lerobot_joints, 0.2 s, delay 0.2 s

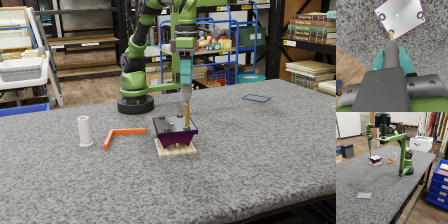R joints -14 35 -15 59 -26 106 88, 504 51 246, -1 -2 -100, -86 51 0, 31. Camera 1345 -289 467, -89 29 -34, 33 94 -4
{"j1.pos": -14.4, "j2.pos": 35.3, "j3.pos": -14.9, "j4.pos": 58.8, "j5.pos": -26.3, "j6.pos": 106.1, "j7.pos": 88.3, "grip.pos": 33}

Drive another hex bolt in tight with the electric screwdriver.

{"j1.pos": -14.4, "j2.pos": 35.3, "j3.pos": -14.8, "j4.pos": 59.9, "j5.pos": -25.5, "j6.pos": 104.6, "j7.pos": 88.9, "grip.pos": 0}
